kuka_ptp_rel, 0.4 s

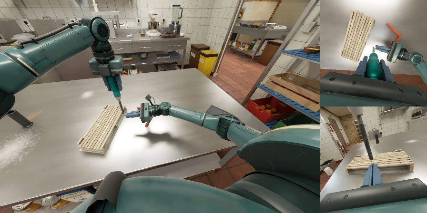R joints 45 32 -62 77 138 -36 90, 549 -9 93, 27 95 -16, 96 -27 0, 2. L joints 98 4 -80 56 90 -103 37, 554 12 272, 1 0 -100, -27 -96 0, 35. Torso joints 348. Base. Head -21 42. Camera 108 -30 523, 69 -26 -67, -35 -93 0

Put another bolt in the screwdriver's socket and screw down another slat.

R: PTP_REL {A1 0.85, A2 -1.28, A3 -0.68, A4 -0.31, A5 -0.75, A6 1.01, A7 1.06}
R: GRIP(0.0)
L: GRIP(0.0)
